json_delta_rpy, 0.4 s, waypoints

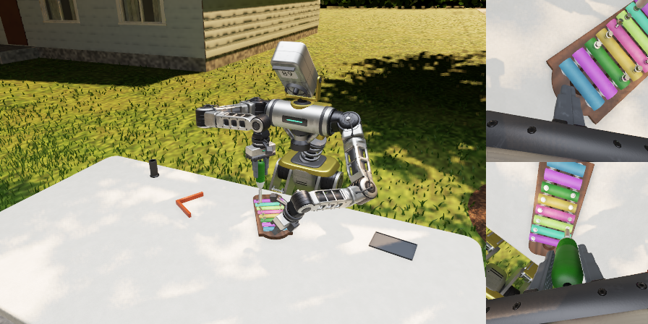R 365 -21 185, 0 0 -100, 90 -43 0, 36. L 483 115 29, -12 -52 -85, -97 23 0, 0. Base. Camera 1456 612 835, -75 -50 -43, -54 84 -2

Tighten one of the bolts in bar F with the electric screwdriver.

{"right": {"position": {"x": 1.4, "y": -0.1, "z": 11.2}, "grip": 0.24}, "left": {"position": {"x": -0.3, "y": 0.2, "z": -3.9}, "rotation": {"roll": 0.2, "pitch": 0.1, "yaw": 0.0}}}
